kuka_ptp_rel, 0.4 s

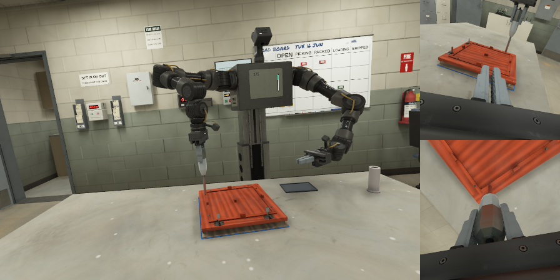R joints 102 66 -125 109 -65 -3 68, 423 -472 213, 1 1 -100, 89 -46 1, 34. L joints 58 20 -125 74 38 26 -112, 490 -36 151, 11 -99 -7, -99 -11 0, 6. Torso joints 850. Base. Camera 1255 -586 428, -97 18 -16, 20 98 -9

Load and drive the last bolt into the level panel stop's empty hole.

R: PTP_REL {A1 1.05, A2 0.28, A3 0.56, A4 0.54, A5 -1.39, A6 0.59, A7 0.34}
R: GRIP(24.1)
L: PTP_REL {A1 1.33, A2 0.65, A3 -0.31, A4 2.26, A5 -0.40, A6 -1.16, A7 -0.17}
L: GRIP(7.8)
SET_torso({t1 -9.8})
